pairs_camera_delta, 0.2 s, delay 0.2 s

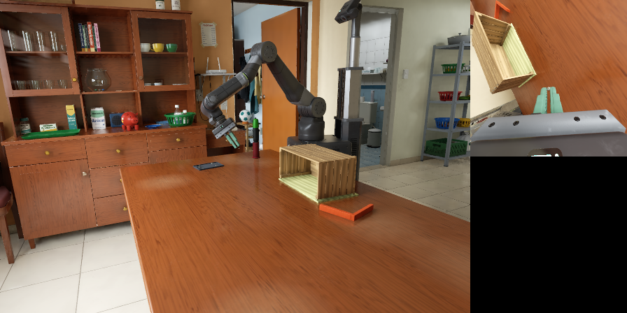R 6 -55 1455, 58 82 -4, -79 57 25, 6. Base. Camera 1210, -3 -97 -23

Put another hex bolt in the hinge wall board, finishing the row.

position x=+54 y=-18 z=-30 rotation rx=-11.5 ry=-29.0 rz=+1.0 grip=-6 | base forward=+0 left=+0 turn_left=+0.0
